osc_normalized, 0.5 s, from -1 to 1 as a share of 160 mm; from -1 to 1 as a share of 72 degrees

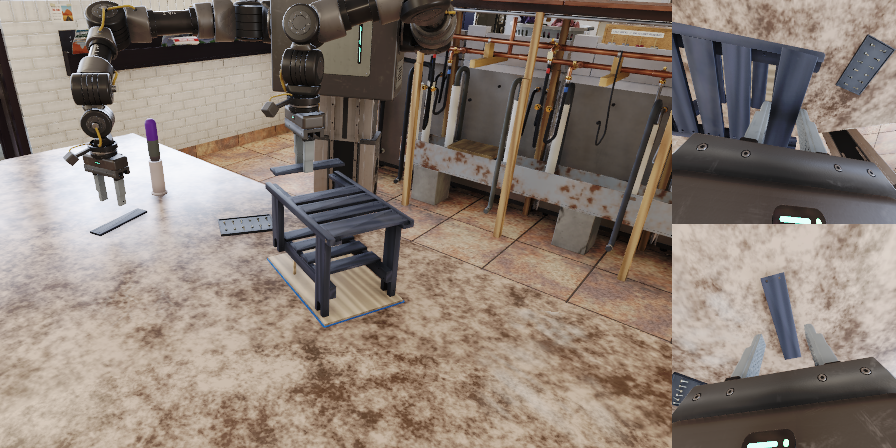R 469 -506 76, -1 0 -100, -19 -98 0, 56. L 503 36 246, 0 1 -100, -77 -64 0, 37. Base. Camera 1525 354 624, -87 -20 -44, -24 97 3

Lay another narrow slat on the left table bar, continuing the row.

[0.000, 0.000, 0.000, 0.000, 0.000, 0.000, -0.01, 0.053, 0.144, -0.176, 0.019, 0.020, 0.035, 0.53, 0.000, 0.000, 0.000]
